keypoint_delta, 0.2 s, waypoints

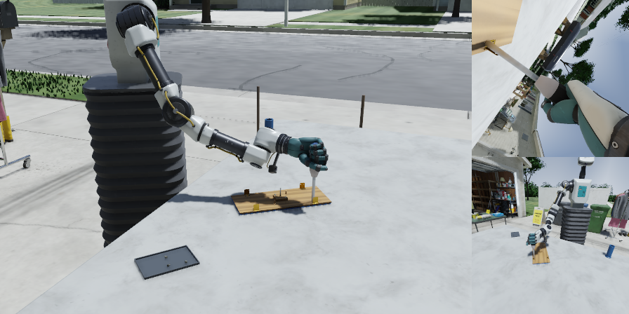R 259 529 1317, 34 9 -93, 94 4 35, 0, tips 35 64 103, 20 38 67, 6 35 68, -9 32 63, -23 34 58. Base. Camera 692, 0 35 94, 100 1 0

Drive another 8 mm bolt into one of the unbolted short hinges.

R499504501500498499500498499t500501499i501509491m500510493r500510488l501509493 B500500500
